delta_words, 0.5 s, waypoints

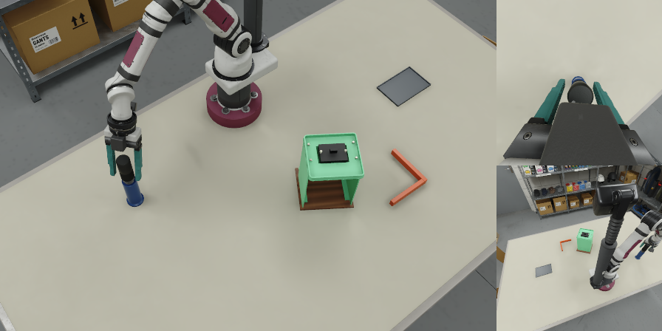R -308 1226 767, -7 94 -33, -98 0 22, 56. Camera 2135, 0 84 54, 100 0 0

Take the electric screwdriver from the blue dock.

R down 2 near 1 tipnear 1 close 40
